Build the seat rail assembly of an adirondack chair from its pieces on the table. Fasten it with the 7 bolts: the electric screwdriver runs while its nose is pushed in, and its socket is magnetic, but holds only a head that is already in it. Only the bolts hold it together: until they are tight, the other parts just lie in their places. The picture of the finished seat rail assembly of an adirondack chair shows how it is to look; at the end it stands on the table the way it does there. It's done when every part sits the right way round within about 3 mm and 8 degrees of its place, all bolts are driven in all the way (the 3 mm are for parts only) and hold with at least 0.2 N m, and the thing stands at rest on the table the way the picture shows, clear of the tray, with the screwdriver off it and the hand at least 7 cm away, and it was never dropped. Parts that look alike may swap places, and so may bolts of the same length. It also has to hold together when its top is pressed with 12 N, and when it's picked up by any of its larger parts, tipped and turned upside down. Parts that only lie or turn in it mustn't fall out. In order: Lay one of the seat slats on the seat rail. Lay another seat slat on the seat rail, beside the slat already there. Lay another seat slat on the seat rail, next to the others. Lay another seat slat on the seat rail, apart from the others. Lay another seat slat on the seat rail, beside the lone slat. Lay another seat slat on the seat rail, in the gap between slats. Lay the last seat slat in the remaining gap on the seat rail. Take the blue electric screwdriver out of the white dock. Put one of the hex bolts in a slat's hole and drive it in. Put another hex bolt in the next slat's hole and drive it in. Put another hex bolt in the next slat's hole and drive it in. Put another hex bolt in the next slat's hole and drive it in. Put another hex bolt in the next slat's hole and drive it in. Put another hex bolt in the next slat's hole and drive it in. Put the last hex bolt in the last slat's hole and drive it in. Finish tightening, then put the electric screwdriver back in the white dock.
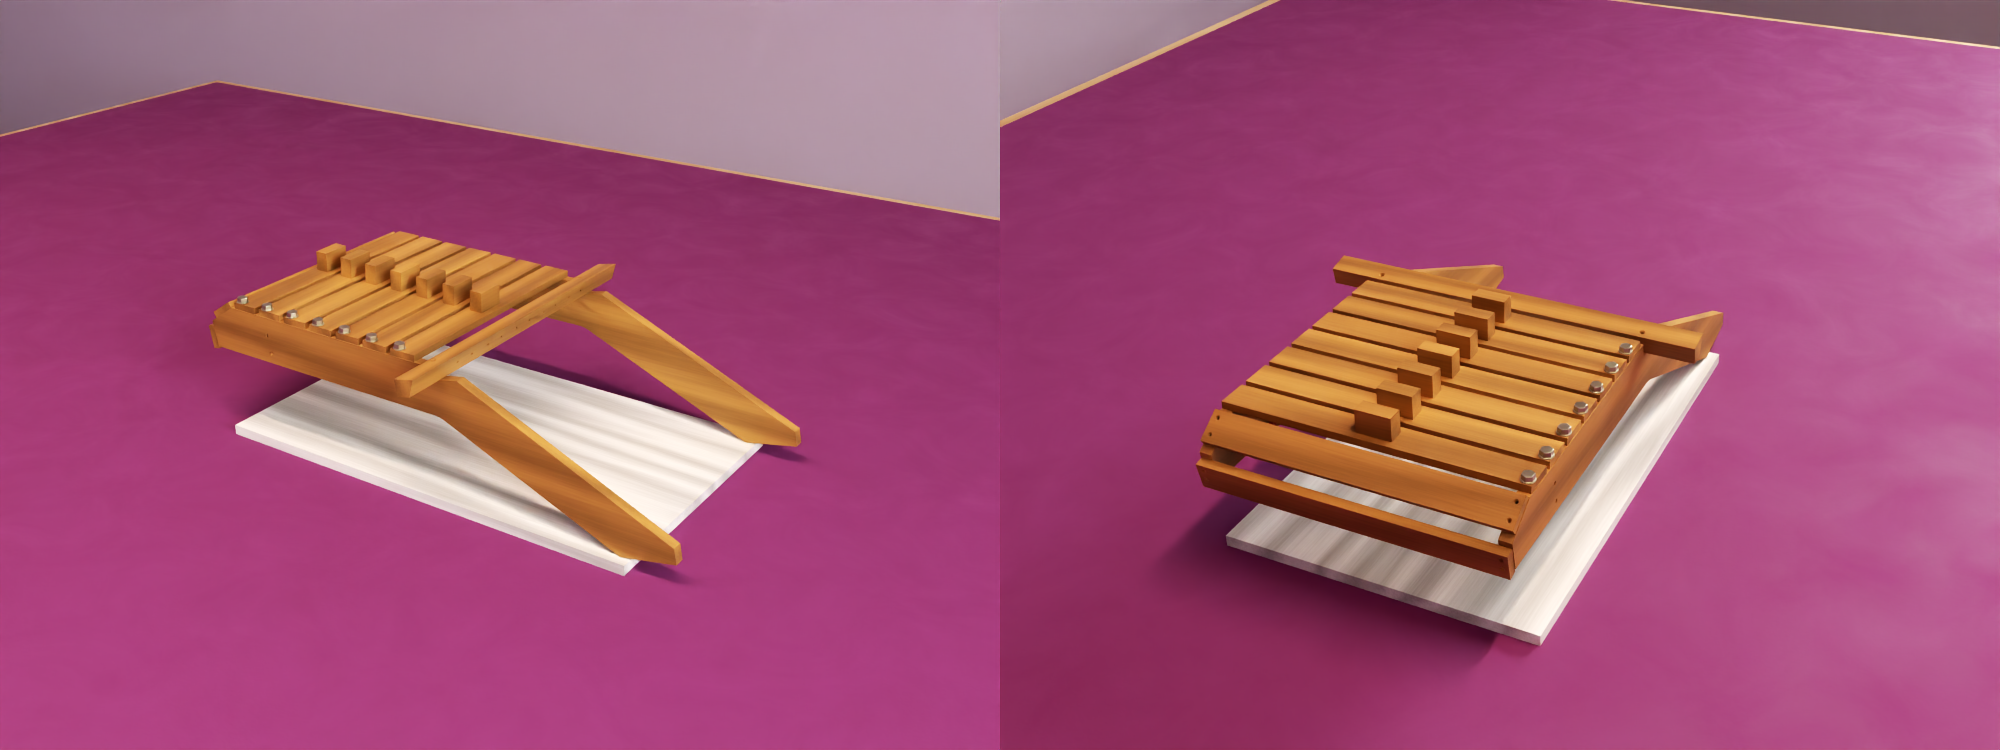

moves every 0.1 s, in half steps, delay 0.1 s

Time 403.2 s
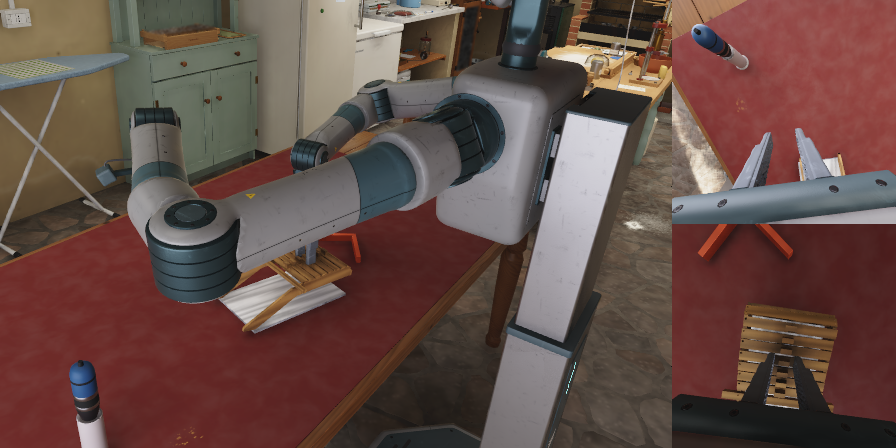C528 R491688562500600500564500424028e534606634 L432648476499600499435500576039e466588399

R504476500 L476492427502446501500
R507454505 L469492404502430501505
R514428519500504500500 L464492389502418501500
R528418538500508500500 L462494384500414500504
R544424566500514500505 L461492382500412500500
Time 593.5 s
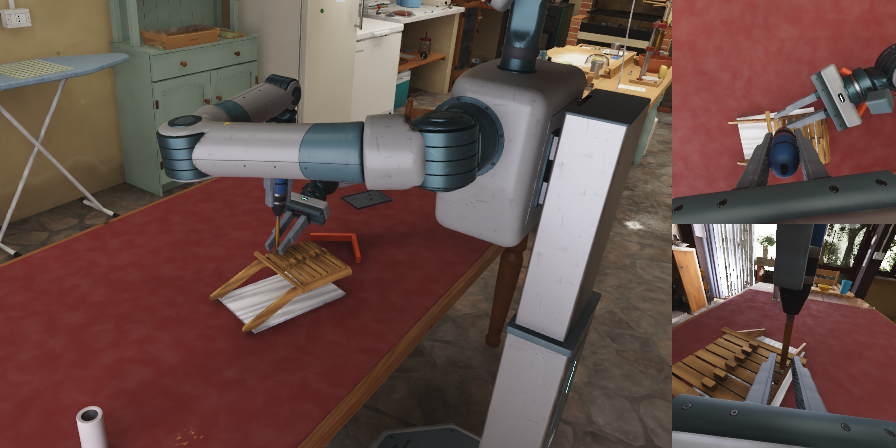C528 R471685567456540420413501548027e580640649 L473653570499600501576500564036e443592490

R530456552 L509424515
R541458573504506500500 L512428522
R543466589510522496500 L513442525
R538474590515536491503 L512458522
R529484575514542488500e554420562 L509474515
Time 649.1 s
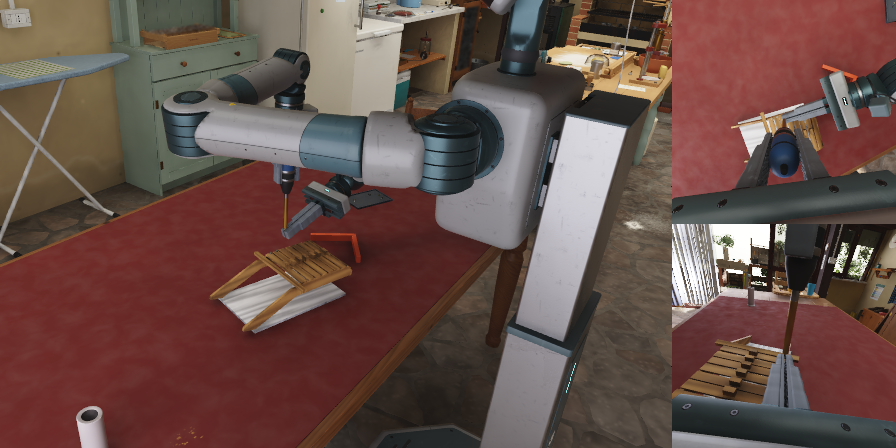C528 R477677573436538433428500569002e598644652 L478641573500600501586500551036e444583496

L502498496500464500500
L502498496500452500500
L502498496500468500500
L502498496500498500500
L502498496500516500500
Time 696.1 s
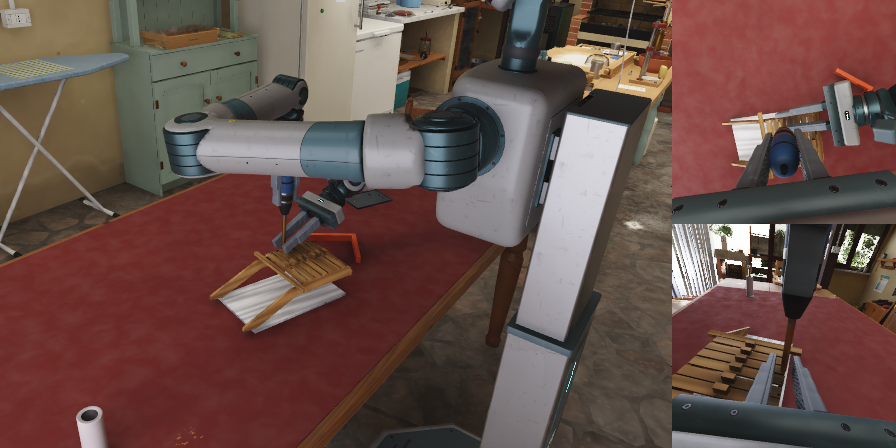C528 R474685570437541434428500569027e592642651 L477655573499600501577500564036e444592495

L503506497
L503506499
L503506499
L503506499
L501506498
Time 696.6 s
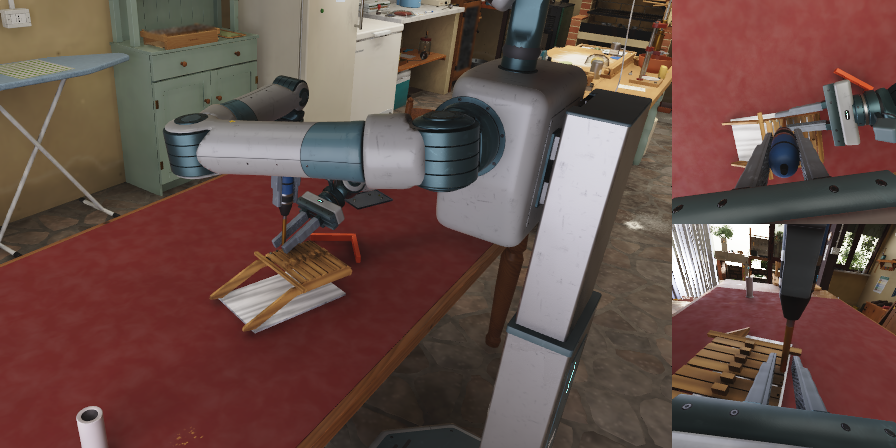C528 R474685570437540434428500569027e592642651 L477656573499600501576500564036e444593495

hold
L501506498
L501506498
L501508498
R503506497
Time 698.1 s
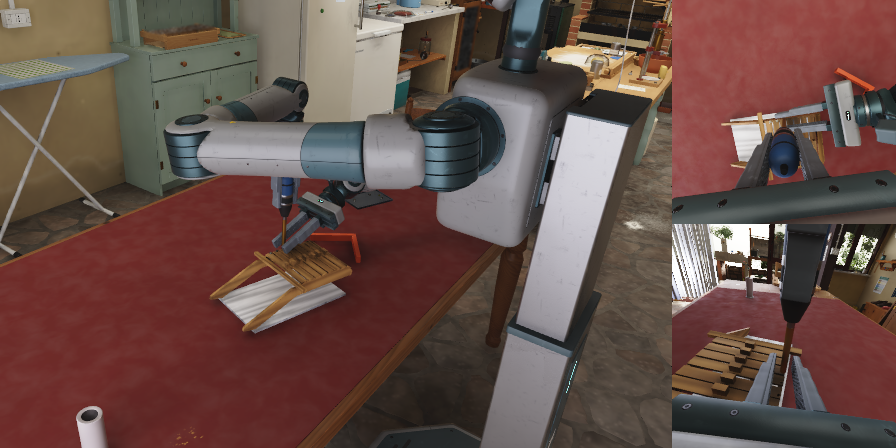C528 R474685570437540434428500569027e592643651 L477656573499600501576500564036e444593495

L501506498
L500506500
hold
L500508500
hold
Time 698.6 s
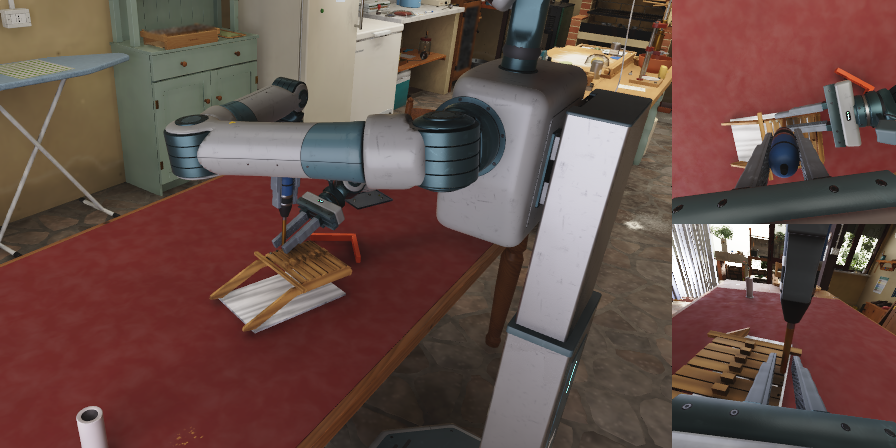C528 R474685570437540434428500569027e592643651 L477657573499600501576500564036e444593495

L501508498
hold
hold
hold
hold
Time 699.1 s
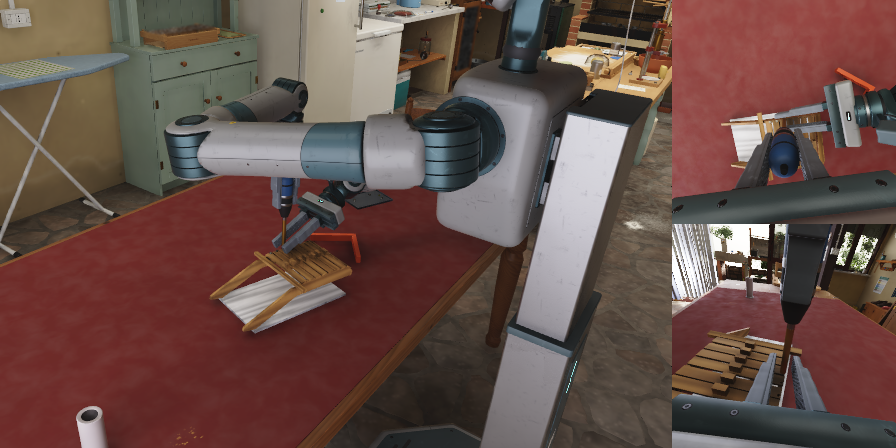C528 R474685570437540434428500569027e592643651 L477657573499600501576500564036e444594495

L501508498
hold
hold
L501506498
hold
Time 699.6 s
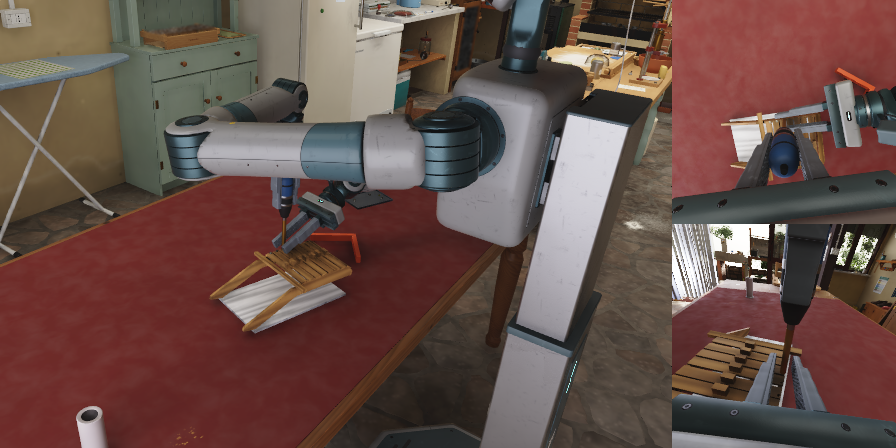C528 R474685570437540434428500569027e592643651 L477657573499600501576500564036e444594495

hold
hold
hold
hold
hold
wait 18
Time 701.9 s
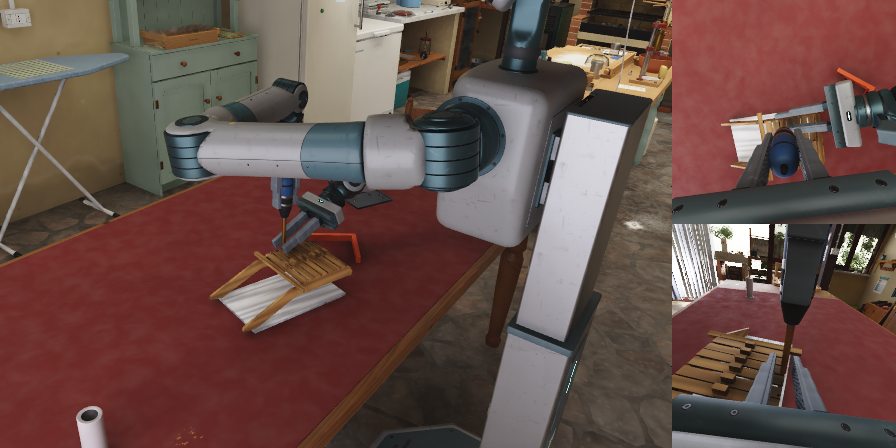C528 R474685570437540434428500569027e592643651 L477657573499600501576500564036e444594495

hold
hold
hold
hold
hold
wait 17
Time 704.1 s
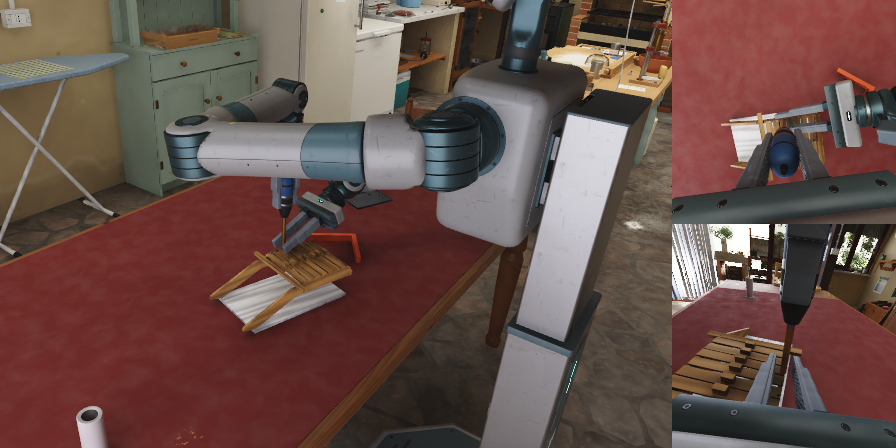C528 R474685570437540434428500569027e592643651 L477657573499600501576500564036e444594495

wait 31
L501502498
R503506499 L501494498
L503484499
L503474499
R506500500 L502462501
R512486507 L503440499
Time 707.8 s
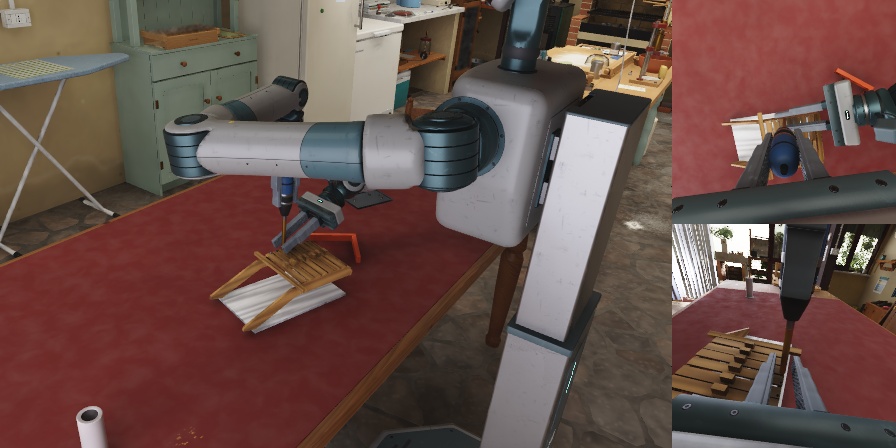C528 R474685570437540434428501569027e592643651 L477655573499600501577500564036e444593495

R526470520 L506430502
R545458543 L511424511
R561456567503496497500 L518428519
R568462587510488491500 L519440523
R564472601517478485503 L517456522
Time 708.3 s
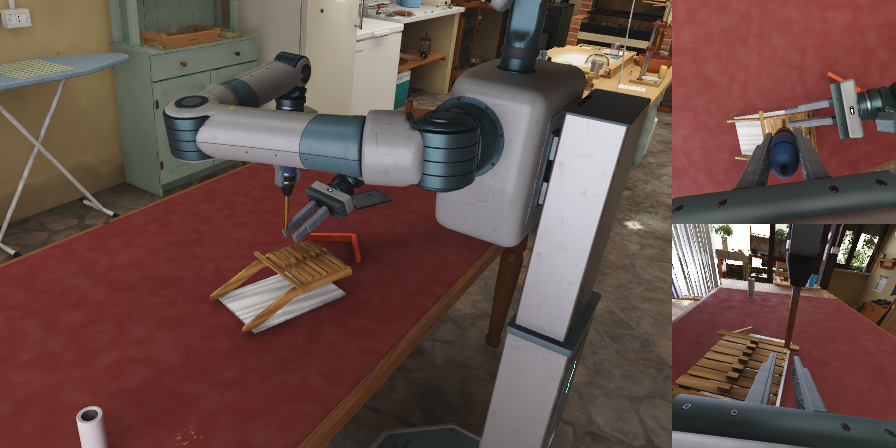C528 R482680578438542434428500569027e599638656 L479642575499600501576500564036e444586498

R561492612526468479500
R559508622532462476494
R563518628537460474500
R564522631541458476500e478434527
R567526630542458478500
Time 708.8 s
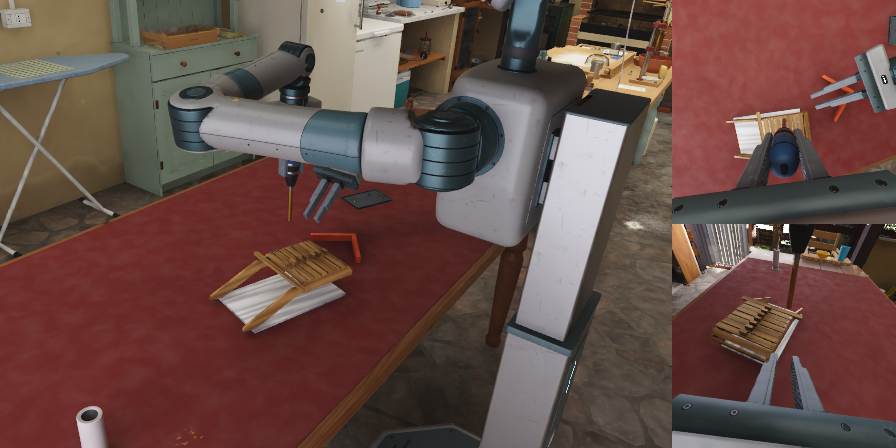C528 R494680603460563433414500551023e604625664 L480638578499600501576500564036e445583501

R566526632543458481497
R565526636545458482507
R564524642546458484500
R563524646547458487500
R562526647548458490497e486458512
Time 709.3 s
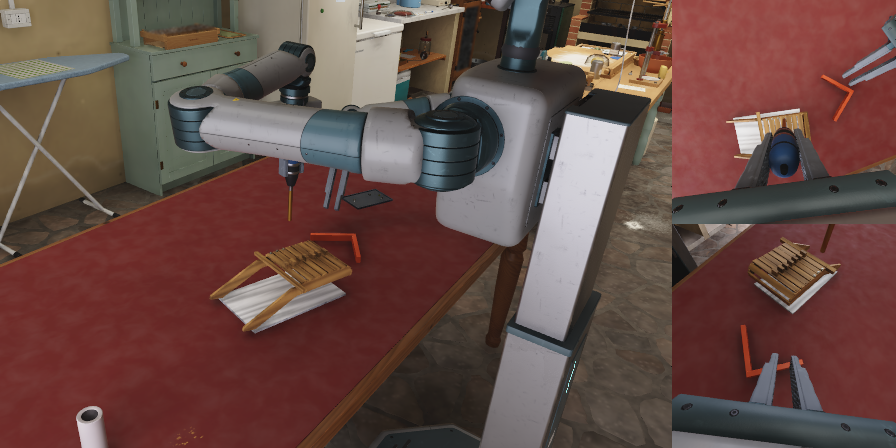C528 R507685631486584447403500524020e600614668 L480638578499600501576500564036e445582501

R560524647548460494500 Le500494500
R559522644547460496497
R558520641548458499500
R557520639548458500500
R554520640549458503500
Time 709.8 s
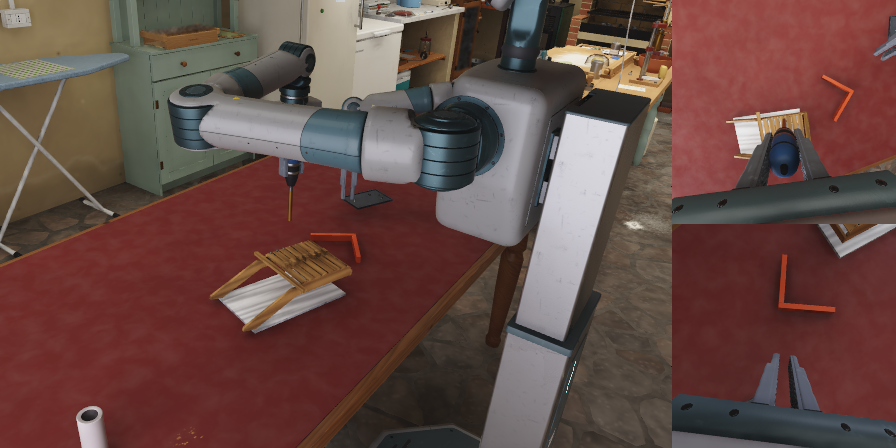C528 R519690660500597475400499495016e602606671 L480638578499600501576500564036e445582501

R550518638547460507497
R551516643548460509500
R548514639547460513500
R547516637544460514500
R542520626541462515500
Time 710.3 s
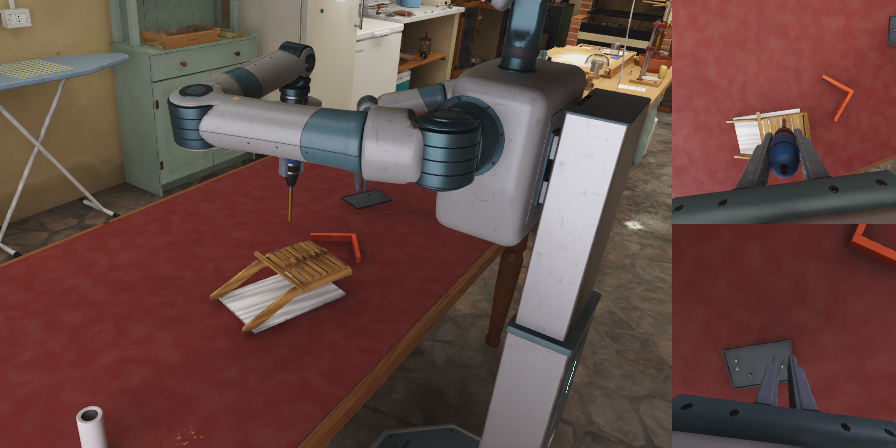C528 R530694689497600507406499467013e611603672 L480638578499600501576500564036e445582501

R537528613537466515500
R531536591531472515503
R521542563521480511500
R515540537512488507495
R506526516
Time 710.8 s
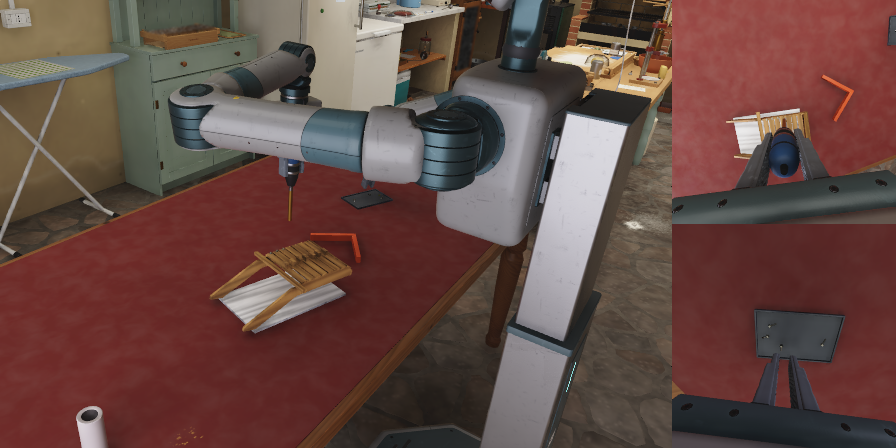C528 R536701710484595526415500448014e622603672 L480638578499600501576500564036e445582501

hold
R501502498
hold
hold
hold
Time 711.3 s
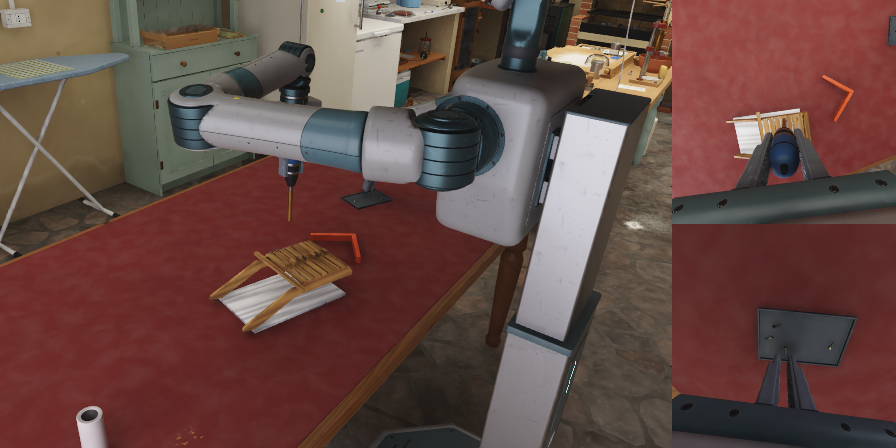C528 R537704711483595527415500447011e623605671 L480638578499600501576500564036e445582501

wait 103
R501498498500498500500
R499502497502494501500
R499506497502490501500
R499510497502490501500
R501512498500492500500
R502514496
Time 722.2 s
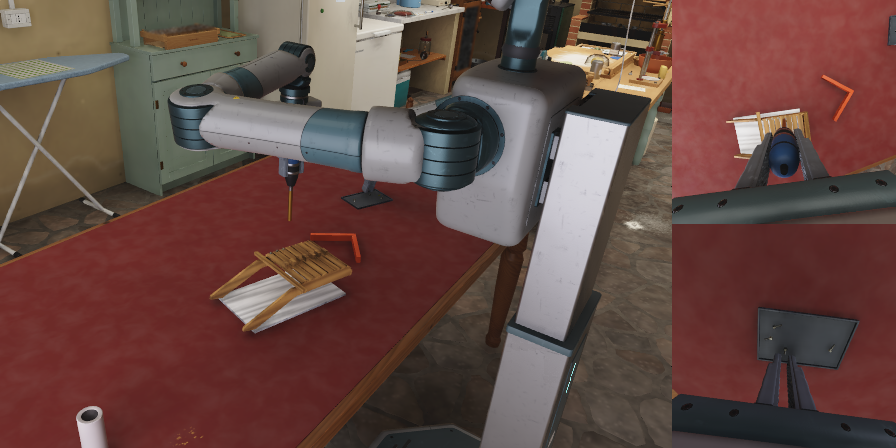C528 R537705711482595527418500443011e623605671 L480638578499600501576500564036e445582501

R500512496
hold
hold
hold
R501502498500500500496
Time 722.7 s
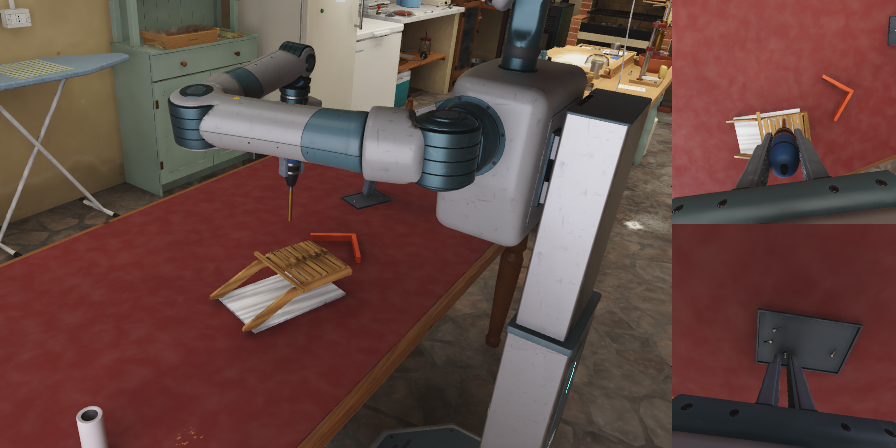C528 R537707711481595526419500442011e623606671 L480638578499600501576500564036e445582501

hold
hold
hold
R503502499502500501495
hold
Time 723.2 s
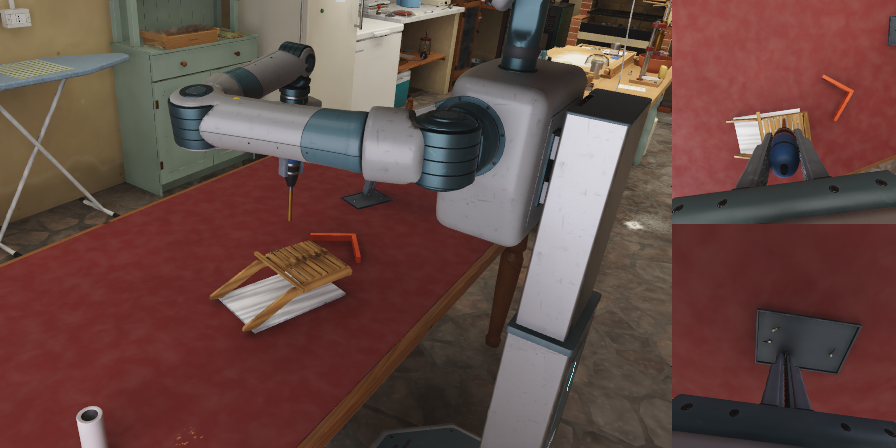C528 R537707711481595526419500442004e623606671 L480638578499600501576500564036e445582501

hold
hold
hold
hold
hold
hold
hold
hold
R503502499
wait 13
R503500499
R502482494499500497500e492488503
R499460487497502497500
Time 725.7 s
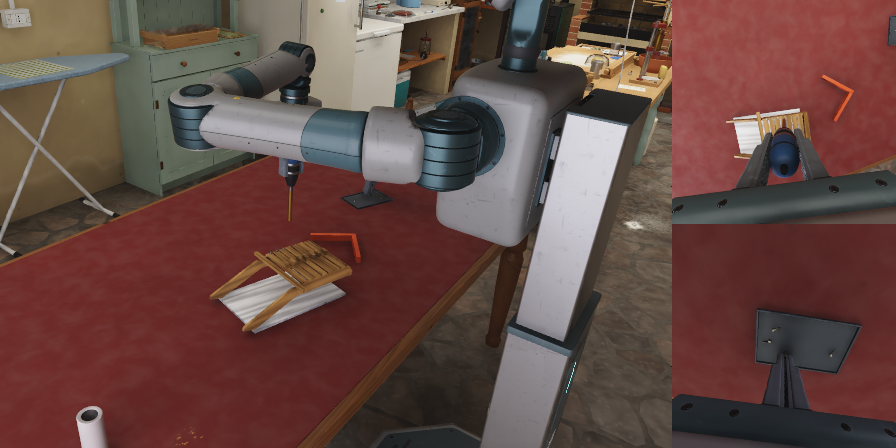C528 R536707711480594527419500442002e623606671 L480638578499600501576500564036e445582501

R489438459488510493500
R480430424478520486500
R468440391467528480500
R458454367458532476500
R454470355454534476500
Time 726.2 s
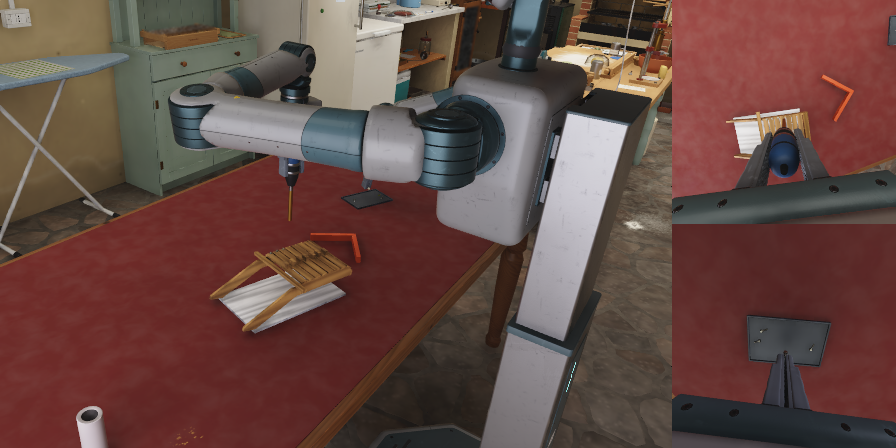C528 R534698701488598519414499449002e620602672 L480638578499600501576500564036e445582501

R452476350451536477500
R454480346448536478500
R453478344447536482500
R448480344447536486500e427524487
R443480346446538488500
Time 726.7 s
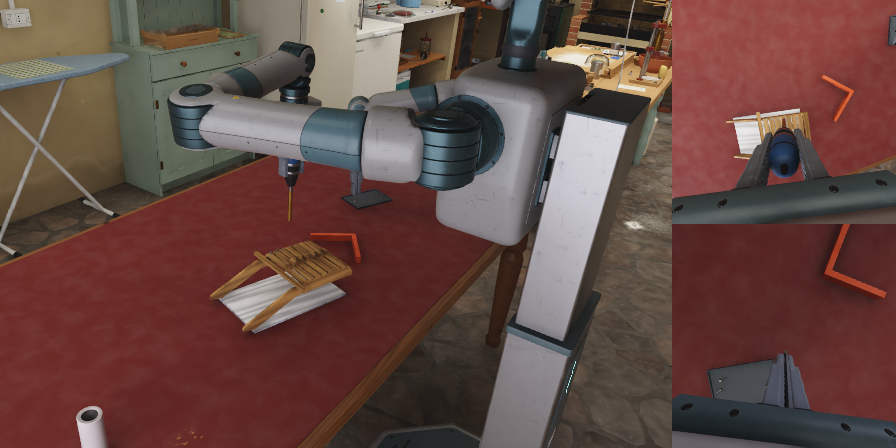C528 R524693672504599486404500472002e604604671 L480638578499600501576500564036e445581501

R440476349447538491500
R439472351446538495500
R441470352447536497500
R441470352445536501500
R441470352446536504500
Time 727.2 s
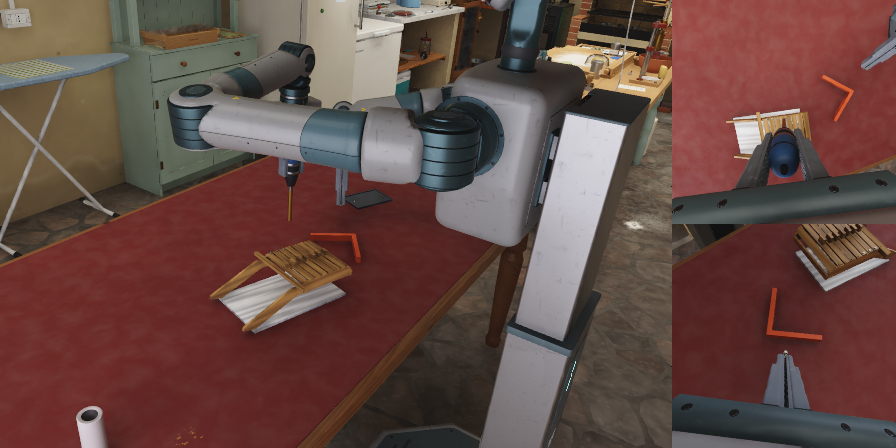C528 R512689641501587450400500498002e594611668 L480638578499600501576500564036e445582501

R438470353445538507500
R438470357446538510500e510560476
R440468360447538512500 L502496496500498500500
R440470364450538516500 L500494496500488500500
R440474369452536517500 L497494497500478500500
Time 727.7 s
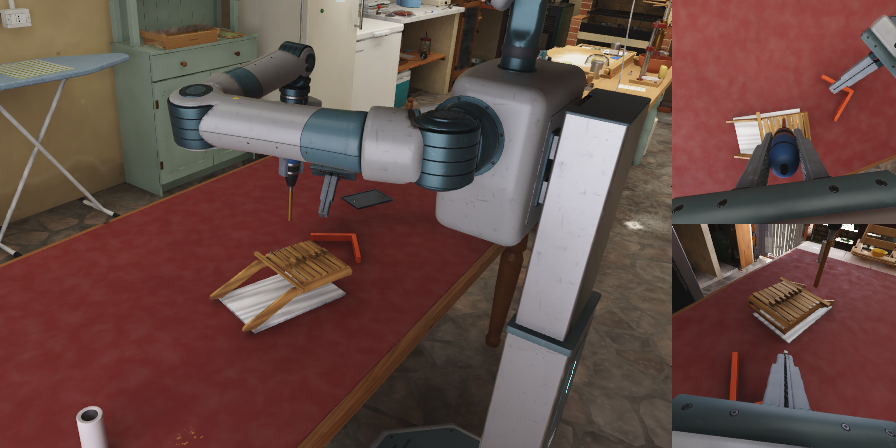C528 R499683612481562424403500524002e595622664 L480638578499600501576500565036e445582501

R441476378458532517500 L497494497500470500500
R444480390463528515500 L497496497500470500500
R447484400473522513500 L497496497500478500500
R453488411481518509500 L499496497
R459490422488510508500
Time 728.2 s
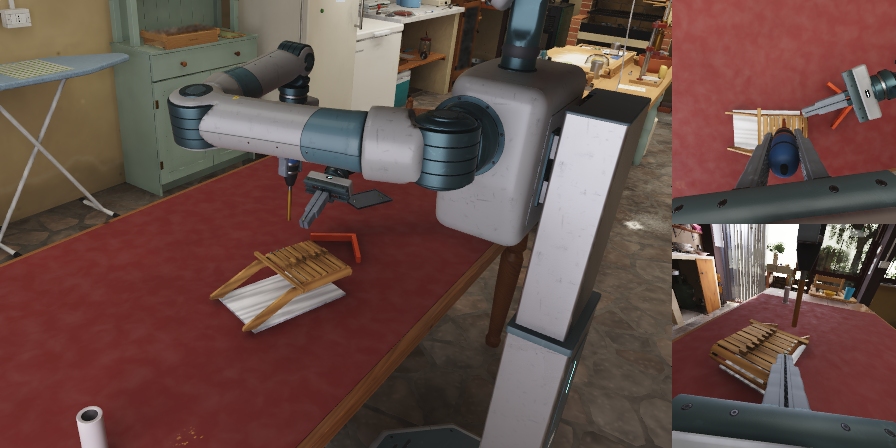C528 R487679588459536416410501544002e597637656 L480638578499600501564500577036e445581501

R467494439
R480496459497502503500
R490498478
hold
hold
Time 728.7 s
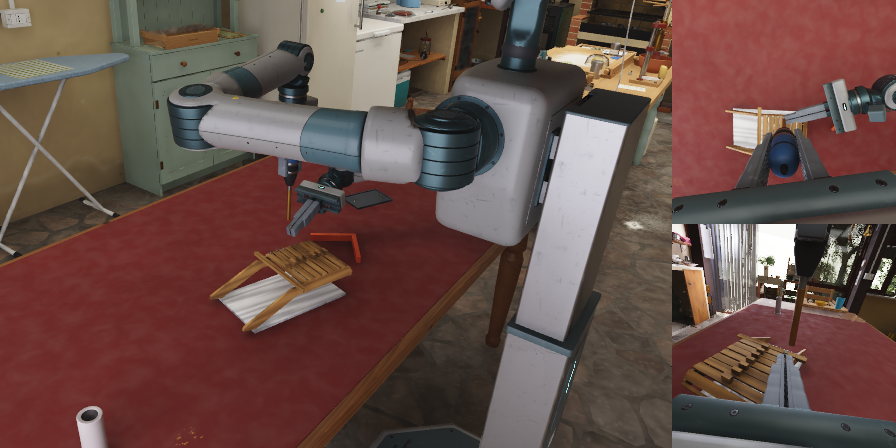C528 R481678577454530416412501548002e593642651 L480638578499600501563500578036e445581501

hold
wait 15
L503502493
L508510486
L509516484
L505516487
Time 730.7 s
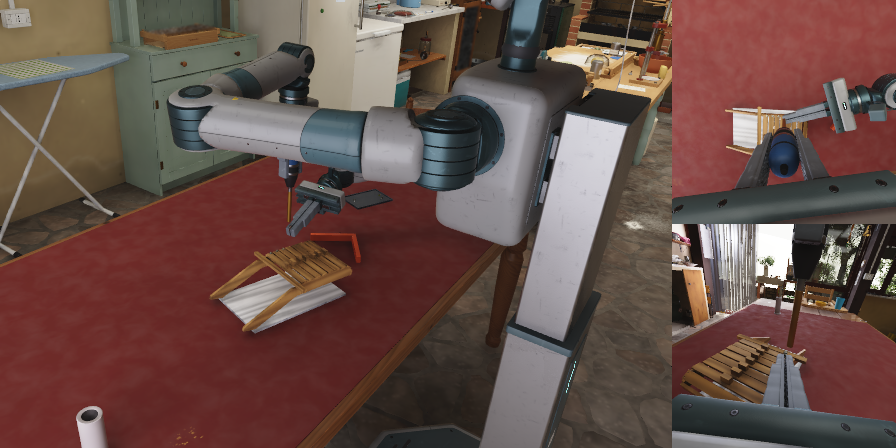C528 R481678576454530416412500548002e593642651 L480639577499600501563500578036e445582501

L503512493
L501506498
L502500501
R501496498 L504498502
R503496499503500499500 L504498502
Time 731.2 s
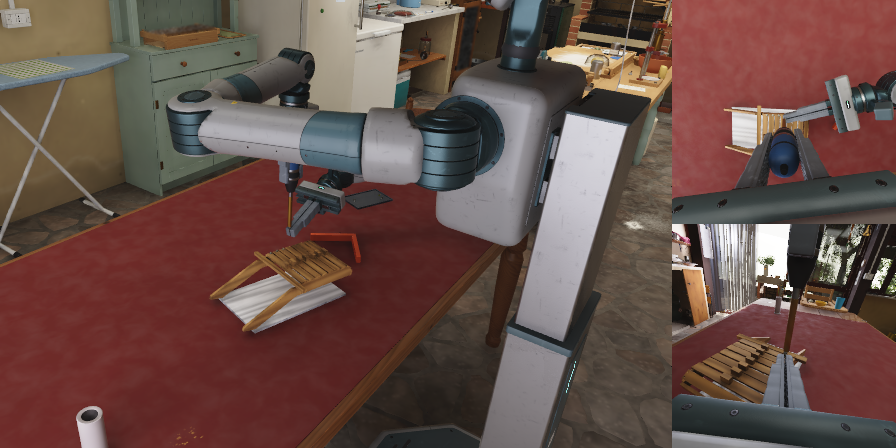C528 R481678576454530416412500548002e593642651 L480641576499600500563500578036e445584500

R503496499506500496500e490480513 L504498502
R503496499514500493500 L502498501502502501500
R502496501522500490500 L503498499502508501500
R504496502528500486500 L501498498501518503500
R506494502528500486500 L501496498502526501500
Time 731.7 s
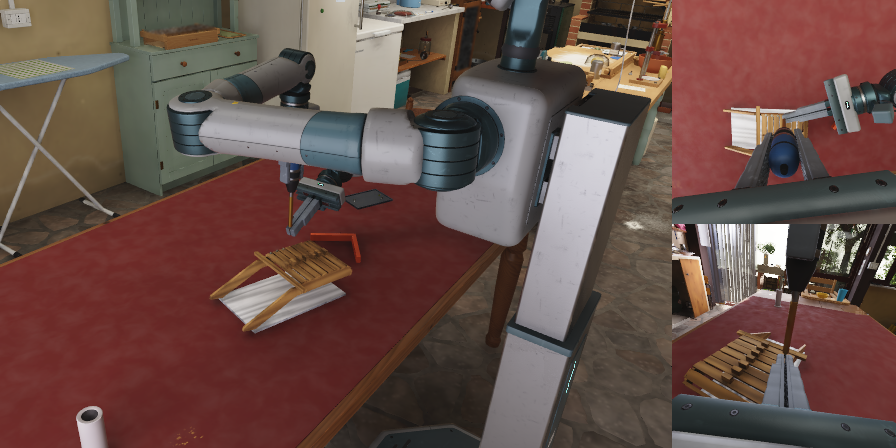C528 R481678577455538419412500548002e591637654 L481641577499600500564500576036e445584500

R506496502522500488500 L501496498502512501500
L502496496502486501500
L502496496501462503500
L502496496499452502500
L501496498499470502500
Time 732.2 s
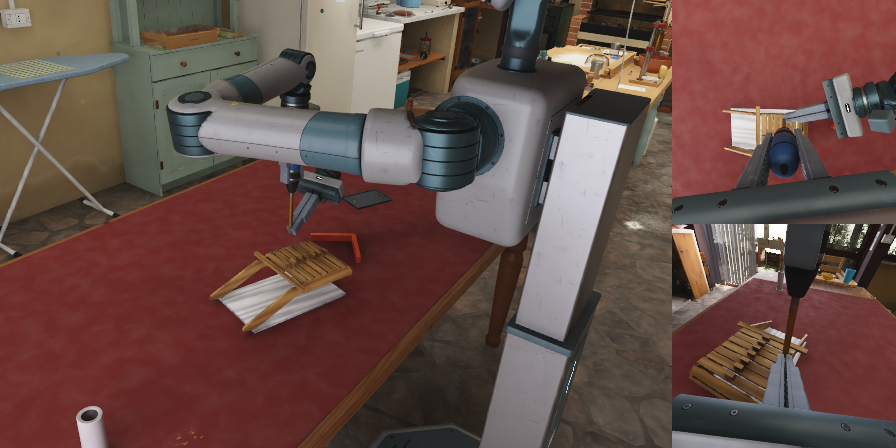C528 R481677577458551425413500548002e587627659 L481641577499600501561500579036e445584500

L501498498500500500500
L501498498502518501500
L502498496502520501500
hold
L502496496501506503500
